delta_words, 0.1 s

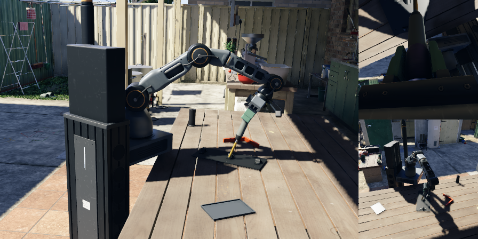R 303 379 1543, -55 83 -3, -24 -20 -95, 34. Base. Camera 571, 1 25 97, 100 -3 0

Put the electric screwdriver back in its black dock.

R up 4 tipaway 0 close 34 B500500500
